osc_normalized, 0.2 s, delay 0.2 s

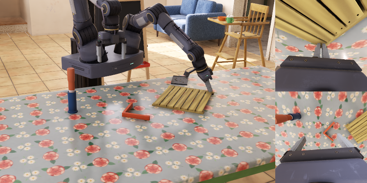R 433 -372 1022, 0 0 -100, 34 94 0, 110. L 670 147 790, 29 33 -90, -75 66 0, 6. Base. Camera 1514 -1470 1446, -60 72 -36, 76 65 2

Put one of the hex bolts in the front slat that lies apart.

[0.000, 0.000, 0.000, 0.000, 0.000, 0.000, -1.00, 0.000, 0.000, 0.000, 0.000, 0.000, 0.000, 0.62, 0.000, 0.000, 0.000]
